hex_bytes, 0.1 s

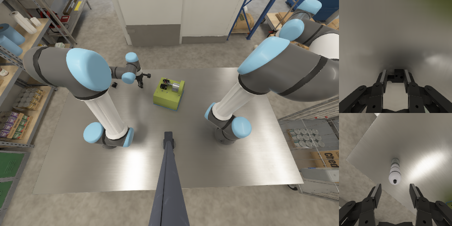R 619 560 627, 0 100 1, -68 1 -73, 57. L -243 811 611, 0 100 1, 11 1 -99, 32. Camera 840, 0 92 39, 100 0 0

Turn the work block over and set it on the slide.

7B486A7E68017D87E48F37FE80B78D7E67FD800BC6
